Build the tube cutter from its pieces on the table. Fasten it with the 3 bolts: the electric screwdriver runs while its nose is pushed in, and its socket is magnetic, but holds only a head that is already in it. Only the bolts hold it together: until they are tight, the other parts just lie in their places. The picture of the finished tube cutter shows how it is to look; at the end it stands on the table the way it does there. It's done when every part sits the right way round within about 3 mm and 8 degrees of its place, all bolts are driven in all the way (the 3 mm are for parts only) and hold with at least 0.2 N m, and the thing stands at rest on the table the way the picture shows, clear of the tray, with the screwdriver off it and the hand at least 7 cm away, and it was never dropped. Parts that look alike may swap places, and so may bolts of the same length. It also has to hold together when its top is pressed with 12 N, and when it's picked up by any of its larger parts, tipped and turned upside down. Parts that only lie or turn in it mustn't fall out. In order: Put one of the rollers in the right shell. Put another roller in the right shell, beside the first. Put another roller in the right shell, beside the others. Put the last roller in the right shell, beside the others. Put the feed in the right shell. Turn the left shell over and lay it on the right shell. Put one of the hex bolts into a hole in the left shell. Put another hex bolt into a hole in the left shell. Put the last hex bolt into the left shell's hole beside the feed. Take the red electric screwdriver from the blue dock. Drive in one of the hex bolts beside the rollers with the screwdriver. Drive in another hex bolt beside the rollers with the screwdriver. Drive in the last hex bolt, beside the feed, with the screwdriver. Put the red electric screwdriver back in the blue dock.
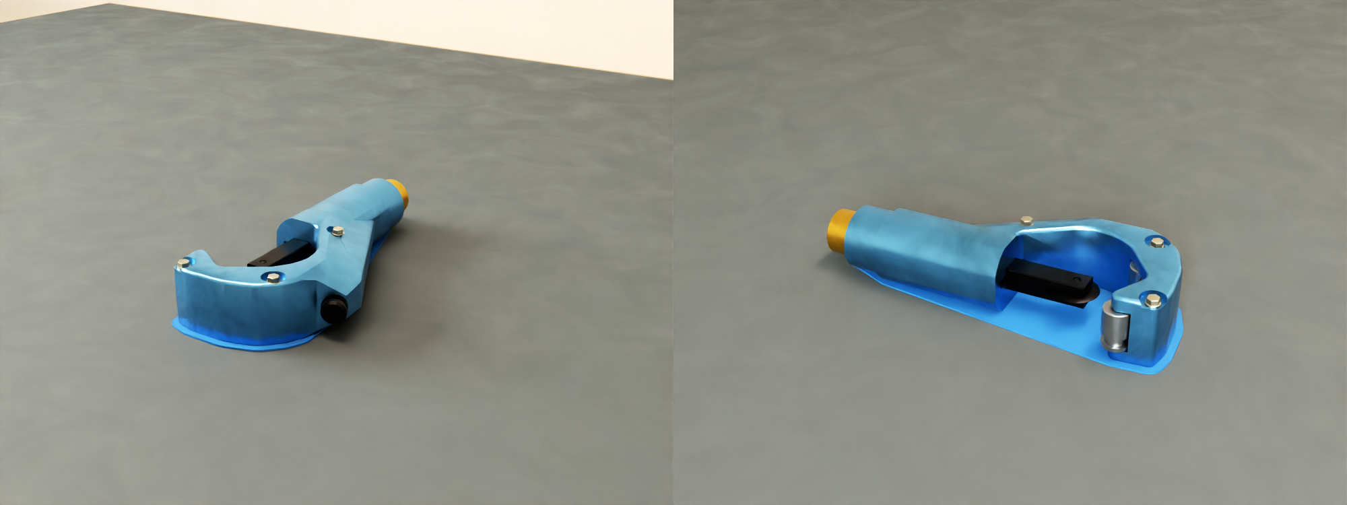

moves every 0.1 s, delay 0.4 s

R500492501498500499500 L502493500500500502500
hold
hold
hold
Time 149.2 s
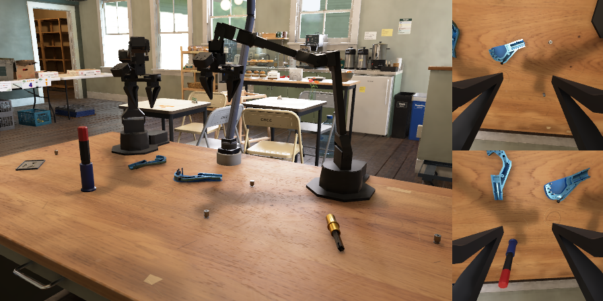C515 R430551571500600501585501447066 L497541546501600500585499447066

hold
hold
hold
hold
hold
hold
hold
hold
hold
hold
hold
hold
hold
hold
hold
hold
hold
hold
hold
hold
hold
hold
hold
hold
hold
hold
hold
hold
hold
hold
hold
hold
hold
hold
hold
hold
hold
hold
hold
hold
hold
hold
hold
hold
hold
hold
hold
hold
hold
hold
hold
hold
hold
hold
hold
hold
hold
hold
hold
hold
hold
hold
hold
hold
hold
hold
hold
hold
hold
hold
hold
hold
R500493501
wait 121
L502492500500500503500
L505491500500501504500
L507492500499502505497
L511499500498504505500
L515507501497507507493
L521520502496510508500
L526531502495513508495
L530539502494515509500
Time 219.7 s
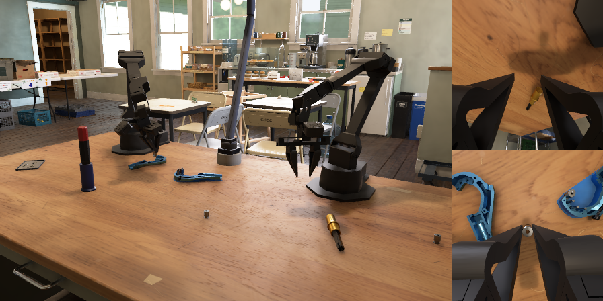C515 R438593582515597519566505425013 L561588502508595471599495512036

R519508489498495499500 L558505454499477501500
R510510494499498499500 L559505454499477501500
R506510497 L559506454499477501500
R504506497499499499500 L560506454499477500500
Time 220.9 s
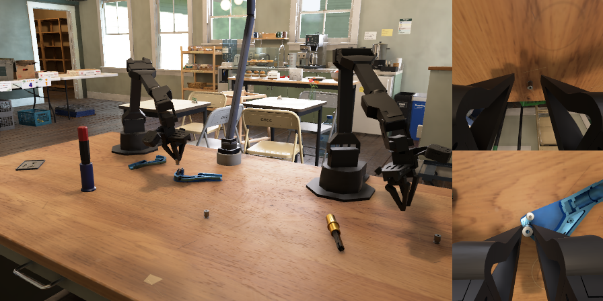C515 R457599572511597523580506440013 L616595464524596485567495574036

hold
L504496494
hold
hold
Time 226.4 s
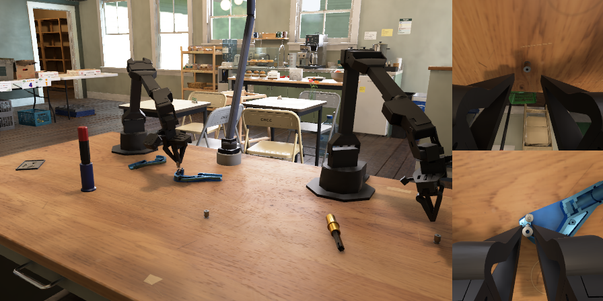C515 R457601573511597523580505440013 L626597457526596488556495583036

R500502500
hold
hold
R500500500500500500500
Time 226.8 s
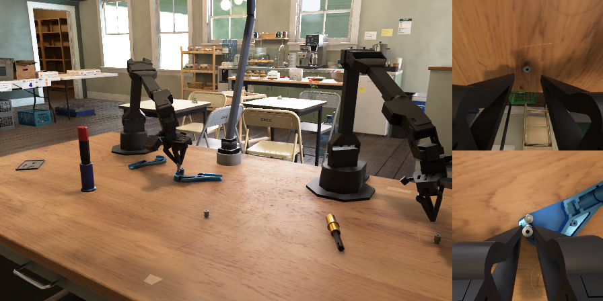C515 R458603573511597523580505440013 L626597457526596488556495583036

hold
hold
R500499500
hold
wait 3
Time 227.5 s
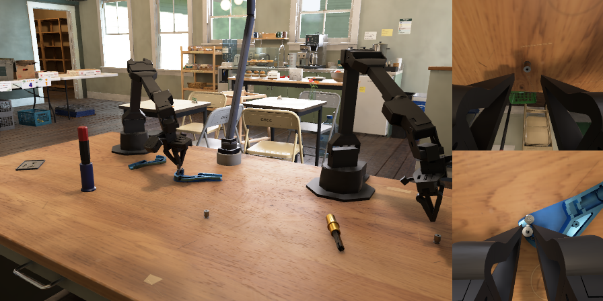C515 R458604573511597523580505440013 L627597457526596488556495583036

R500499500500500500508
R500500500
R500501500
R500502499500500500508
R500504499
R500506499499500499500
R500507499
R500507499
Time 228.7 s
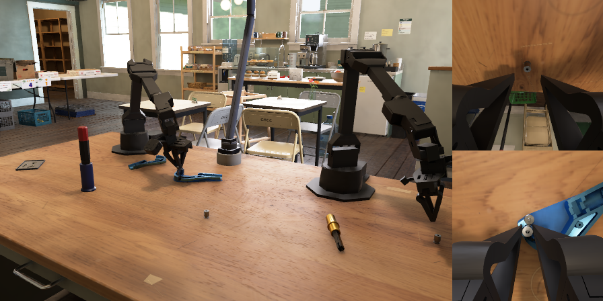C515 R458606573511597523580505440014 L627597457526596488556495583036

R500499499500501499514
R500499499500501499505
hold
hold
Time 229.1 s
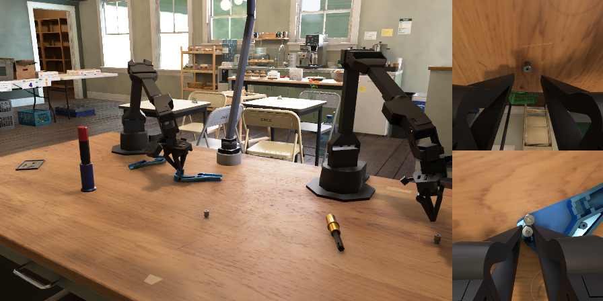C515 R458608573511597523580505440014 L627597457526596488556495583036

hold
hold
hold
hold
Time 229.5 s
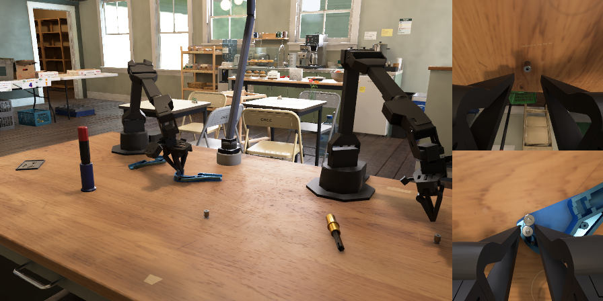C515 R458608573511597523580505440019 L627597457526596488556495583036

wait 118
L501497497499500501500
L503498497501500503500
L504499496504499506503
L505501496507499510500
L505502495509499514494
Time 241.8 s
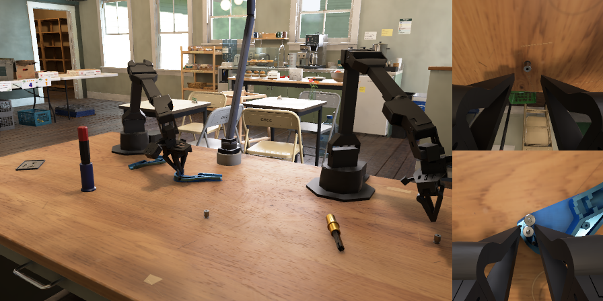C515 R458609573511597524580505440019 L627597457526596488556495583036

L506504495510499517500
L506504494511498519492
L506505495511498519500
L505505495511498519500
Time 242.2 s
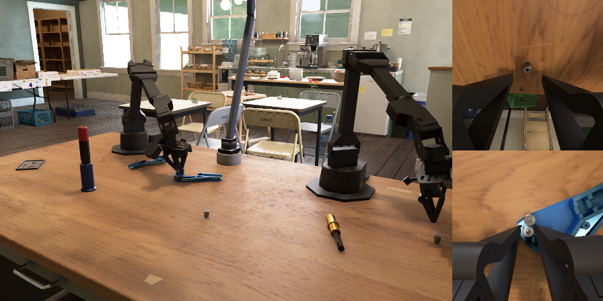C515 R458609573511597524580505440019 L627598457521598492556494582039

L504506495510498517500
L503506495509498515500
L502508497506499511500
L500510499504499507500
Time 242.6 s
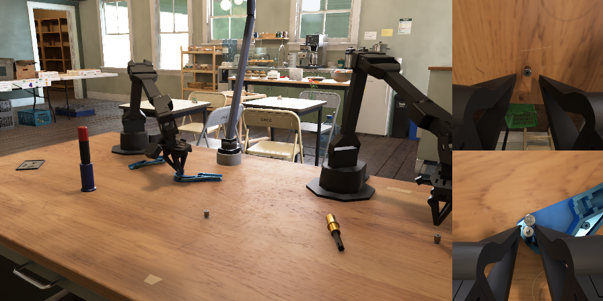C515 R458609573511597524580505440019 L628600456502600505557495582031

L499510500
L498509499
L499508498
L499509499
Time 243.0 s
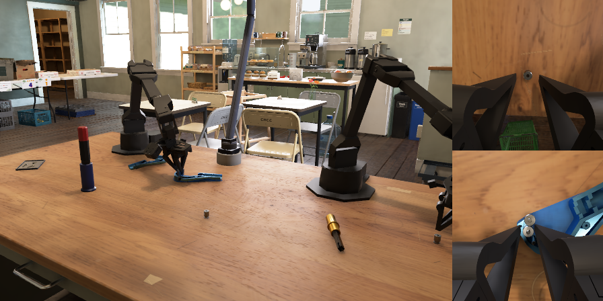C515 R458609573511597524580505440019 L629603456485597516557495582031

L498508500500501501500
L498507500
hold
L498503500
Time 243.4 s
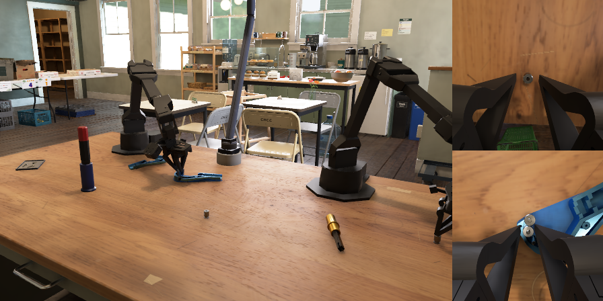C515 R458609573511597524580505440019 L628607456482597518556495582031

hold
hold
hold
L499499499499500500469
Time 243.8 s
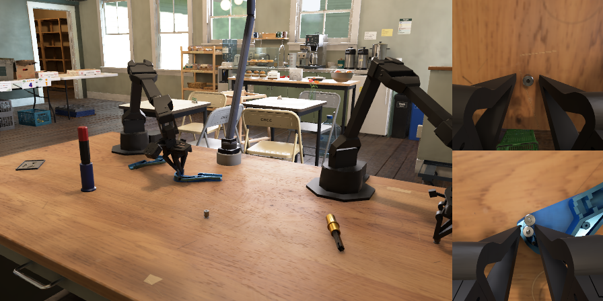C515 R458609573511597524580505440019 L628609456481596518557496582031

hold
hold
hold
L499499500
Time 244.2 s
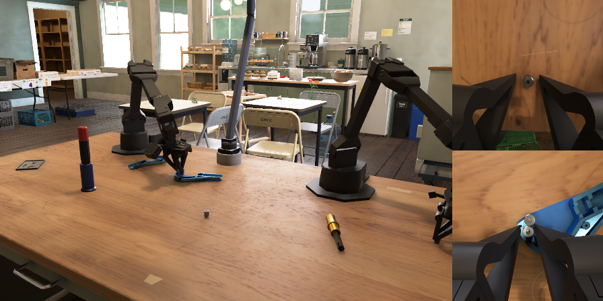C515 R458609573511597524580505440019 L628610456481596518557496582031

hold
hold
hold
hold
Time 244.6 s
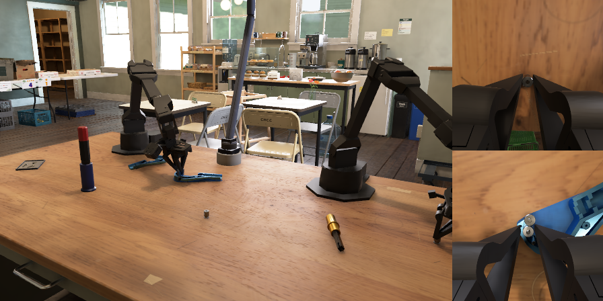C515 R458609573511596524580505440019 L628610456481596518557496582013

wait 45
R502492497498500499500 L500495498499500499500
R503481495496500498500 L502486495497500498500
R504472494495500498500 L503478494495500498500
R504465494494500498500 L502471494
R504457493 L497465498495501498500
R504450492 L488463505496502498500
R503447492 L475467514496505498500
R500445493 L460474524497507499500
R492447495494502498500 L450480531496510499500
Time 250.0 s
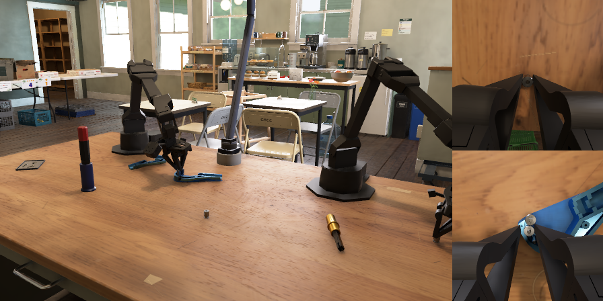C515 R457607573511596524580506440019 L628608457481596519557495582013

R481450499494504499500 L443483535496511499500
R467455502493507501500 L440486538496511499500
R452460505492510503500 L439487539496511499500
R441465507492513504500 L439489539496512500500
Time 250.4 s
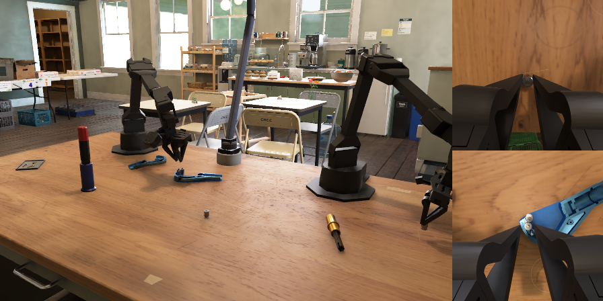C515 R457598573511597523580506440019 L620602462482596520561495579013

R434468508491514504500 L438490539496512500500
R431470509491515504500 L438491540496512500500
R430471510490515505500 L437491540496512500500
R430471511490515505500 L437491540496512501500
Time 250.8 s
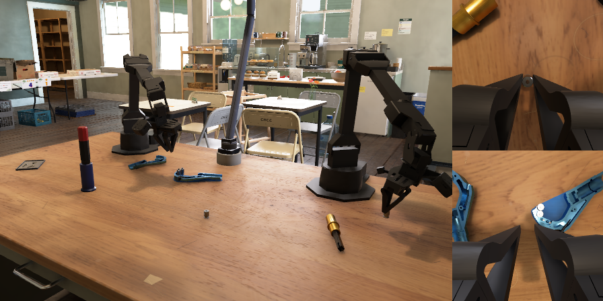C515 R447590574509598520575506434019 L602600474485597521570495572013

R430471511491515505500 L437491540496513501500
R430471511491514505500 L437491540496513501500
R431472510491514506500 L437491540496513501500
R435473510491513506500 L436491539497513502500
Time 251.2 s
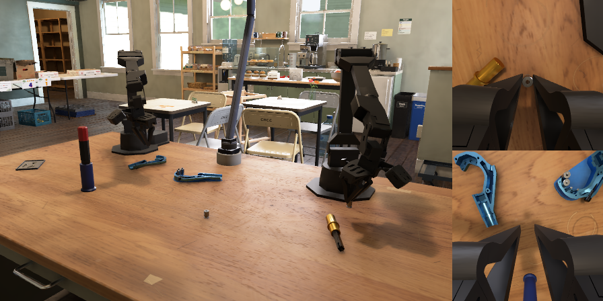C515 R427585576506599513564506423019 L583599486488597522578495563013

R442474509492512505500 L434492538497513502500
R452477508493510504500 L433493538498513502500
R467481506495507503500 L433493538497513502500
R480485505496504502500 L434495540498513502500
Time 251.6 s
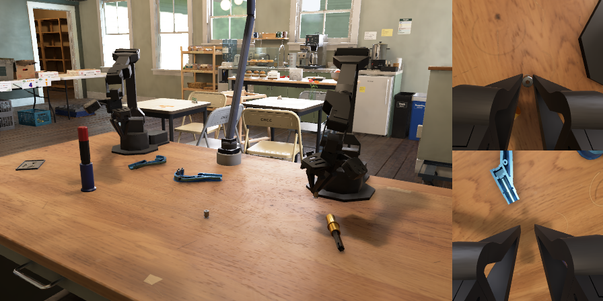C515 R406579579501600507551505414019 L563598498492597522585495552013

R490487504 L435496541499512502500
L435496542499512502500
L435495542499512502500
L435494542499512502500
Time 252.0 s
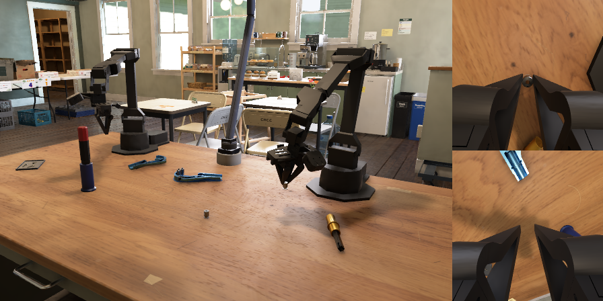C515 R392575581498600503542504409019 L544597510494597522591496541013

L435493542499512502500
L435493542499512502500
L435493544499512501500
L435493544499512501500
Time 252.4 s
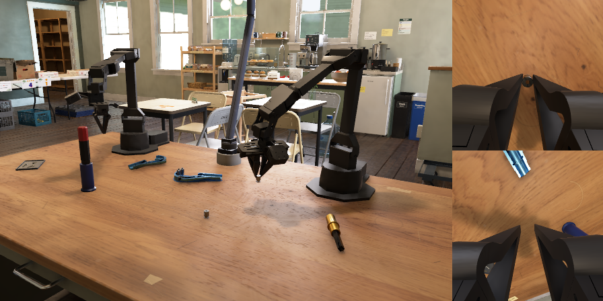C515 R390575581498600503541504409019 L526596523497598522596496529013

L435493545500512501500
L435493544500512501500
L436493544500512501500
L437493543500511501500
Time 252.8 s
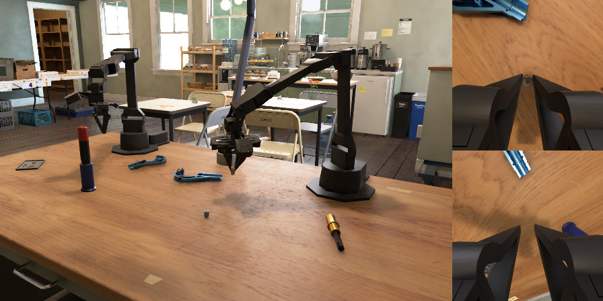C515 R390575581497600503541504409019 L506595536499598521598497518013

L437492543500511501500
L439492542500510501500
L444492539499510502500
L452494535499508502500
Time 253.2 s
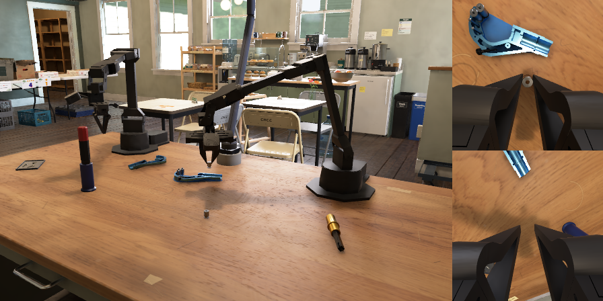C515 R390575581497600503541504409019 L487594549502598521600497505013

L461495529500507502500
L472500522500505501500
L483506514
L491510509500502501500
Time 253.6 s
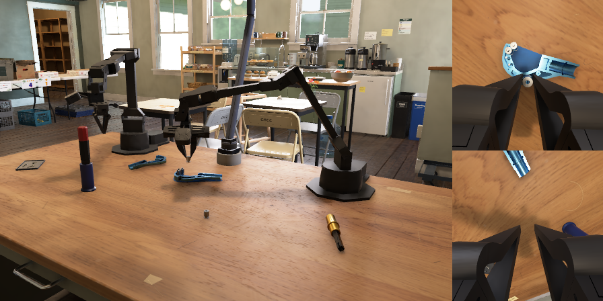C515 R390575581497600503541504409019 L470593560504598521600497496013

L495510505
L495507503
L496503502
hold
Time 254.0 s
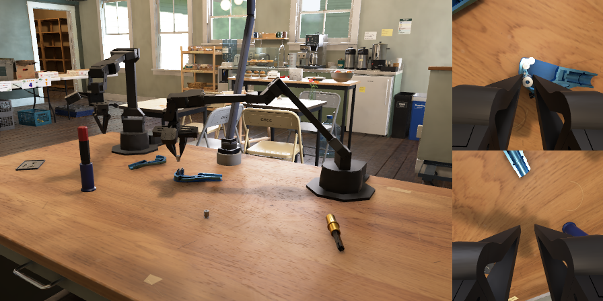C515 R390575582497600503541504409019 L461596567505598520599497489013

hold
hold
hold
hold
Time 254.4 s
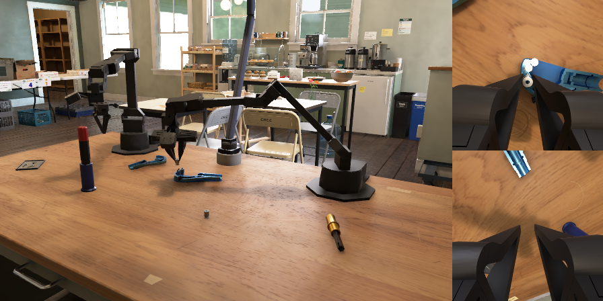C515 R390575582497600503541504409019 L460599568505598520599497489013

hold
hold
hold
hold
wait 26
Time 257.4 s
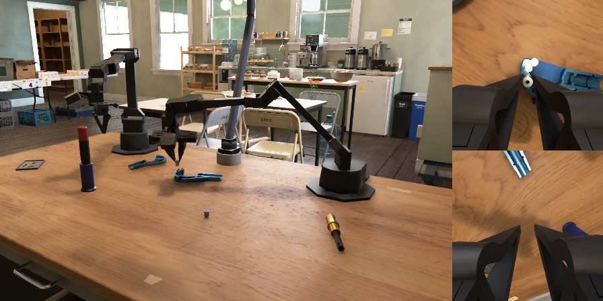C515 R390575582497600503541504409019 L460599568505598520599497489013

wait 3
L499497502
L499498502
L499501502501501501500
L499503503
L499504503
L500504502
L500503502
L500502502
L499501501
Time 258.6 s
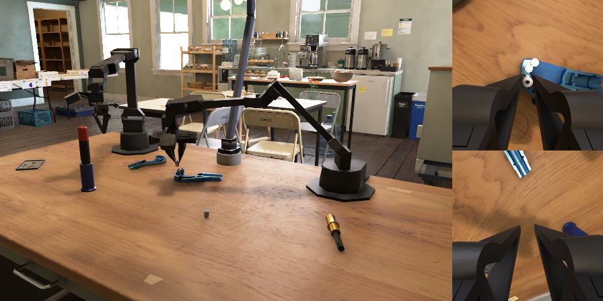C515 R390575582497600503541504409019 L460600568505598520599497488013

L499502501
L499503501500500500500
L499504501
hold
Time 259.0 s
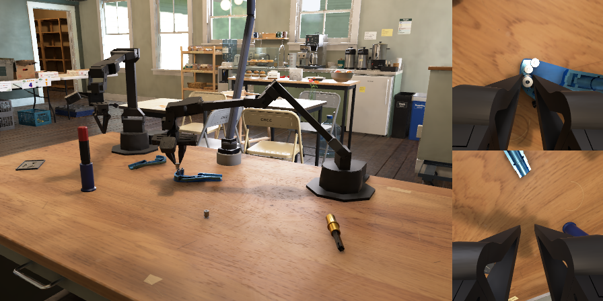C515 R390575582497600503541504409019 L460602568505598520599497488013

L500502500
hold
hold
hold
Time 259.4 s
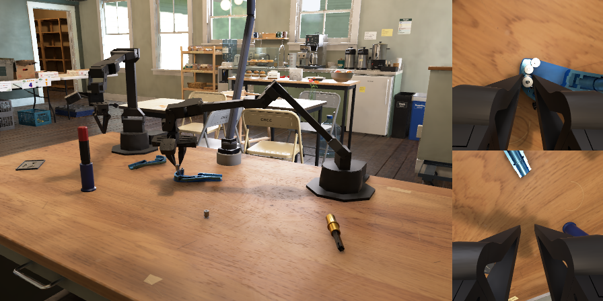C515 R390575582497600503541504409019 L460604568505598520599497488013

hold
hold
hold
hold
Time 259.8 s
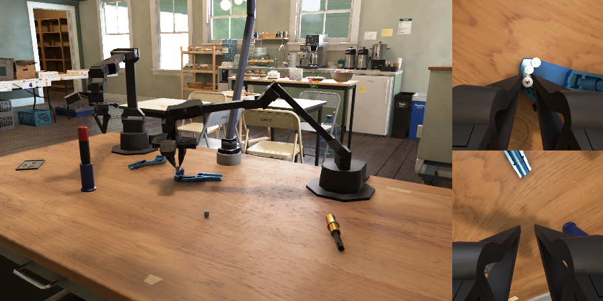C515 R390575582497600503541504409019 L460605568506598520599497488013

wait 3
L500497500500500500508
L500499500
L500501500
L500502500
L499503501500500501508
L499504501
L499505501
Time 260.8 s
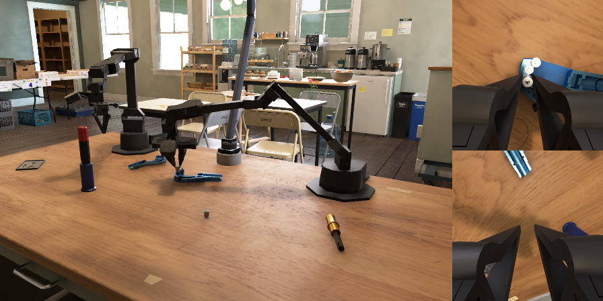C515 R390575582497600503541504409019 L460605568506598520599496488014

L499504501501501501500
L499503501
L498501501
L498500501
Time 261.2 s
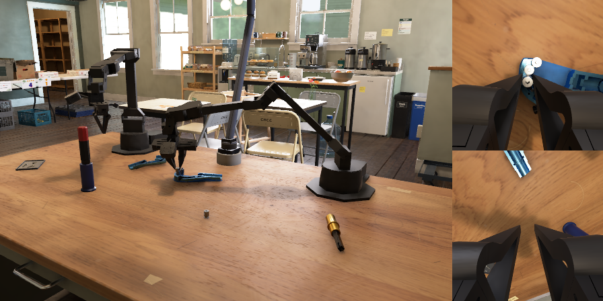C515 R390575582497600503541504409019 L460606568506598520599496489014

hold
L498497501500500502514
L498496501500500502505
hold
